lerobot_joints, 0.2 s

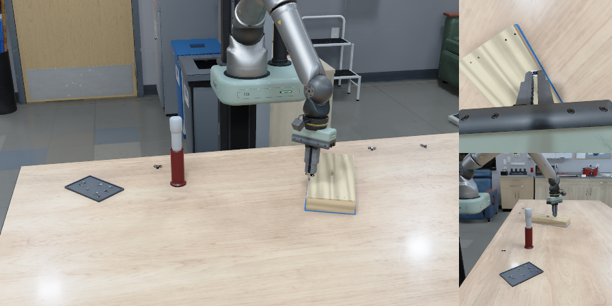R joints 6 53 19 92 -30 38 75, 616 54 87, 6 -6 -100, -72 -70 0, 6. Torso joints 575. Base. Camera 2038 -454 771, -90 18 -39, 19 98 0
{"j1.pos": 6.2, "j2.pos": 52.8, "j3.pos": 18.5, "j4.pos": 91.7, "j5.pos": -30.4, "j6.pos": 37.9, "j7.pos": 75.1, "grip.pos": 6, "t1.pos": 574.6, "forward.pos": 0.0, "left.pos": 0.0, "turn_left.pos": 0.0}

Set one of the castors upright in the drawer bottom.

{"j1.pos": 1.1, "j2.pos": 52.7, "j3.pos": 15.1, "j4.pos": 91.0, "j5.pos": -35.6, "j6.pos": 35.0, "j7.pos": 75.6, "grip.pos": 0, "t1.pos": 574.5, "forward.pos": 0.0, "left.pos": 0.0, "turn_left.pos": 0.0}
